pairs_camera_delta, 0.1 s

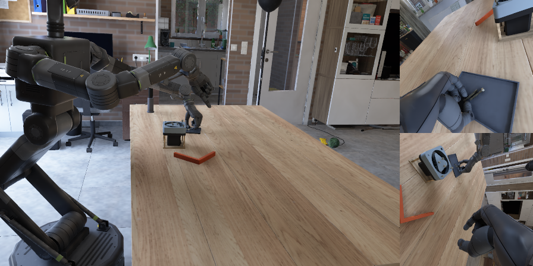R 33 -115 1295, 54 82 19, -2 -21 98, 11, tips 15 29 125, 15 66 125, 6 43 74, -10 40 66, -22 39 60. L -50 -17 1797, -15 97 20, -71 -25 66, 3, tips 18 -34 106, 18 -61 108, 7 -43 75, -10 -40 66, -21 -39 60. Base. Camera 536, 5 -95 -31

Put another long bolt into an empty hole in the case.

R: grip=+1 thumb thumb_x=+0 thumb_y=+0 thumb_z=+0 index index_x=+0 index_y=+0 index_z=+0 middle middle_x=+0 middle_y=+0 middle_z=+0 ring ring_x=+0 ring_y=+0 ring_z=+0 little little_x=+1 little_y=+0 little_z=+0 | L: position x=+1 y=+2 z=+0 grip=-3 thumb thumb_x=+0 thumb_y=-3 thumb_z=-1 index index_x=+0 index_y=+3 index_z=-1 middle middle_x=+0 middle_y=+0 middle_z=-2 ring ring_x=+0 ring_y=+0 ring_z=-1 little little_x=+0 little_y=+0 little_z=-1 | base forward=+0 left=+0 turn_left=+0.0
